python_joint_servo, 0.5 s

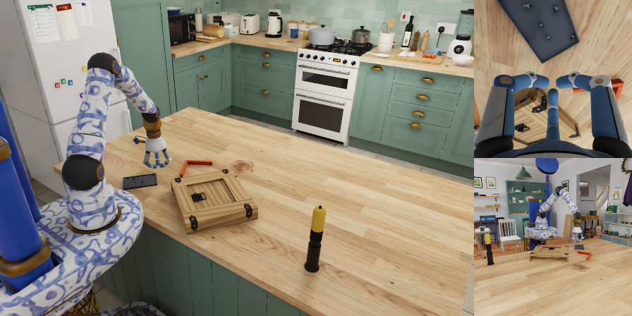R joints -32 39 -11 105 11 37 24, 484 182 82, 1 0 -100, 99 -17 1, 14, tips 0 -15 133, 12 7 133, -13 8 133. Torso joints 534. Base. Camera -383 -873 868, 71 51 -49, 59 -81 0
arm.servo_j([-0.556, 0.689, -0.191, 1.829, 0.195, 0.639, 0.419])
arm.gripper.move(0.014)
arm.move_thumb(0.000, -0.015, 0.133)
arm.move_index(0.012, 0.007, 0.133)
arm.move_middle(-0.013, 0.008, 0.133)
torso.move(0.534)
base.move(0.000, 0.000, 0.000)

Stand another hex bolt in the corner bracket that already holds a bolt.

arm.servo_j([-0.598, 0.774, -0.143, 1.840, 0.185, 0.537, 0.396])
arm.gripper.move(0.013)
arm.move_index(0.012, 0.007, 0.132)
arm.move_middle(-0.014, 0.008, 0.133)
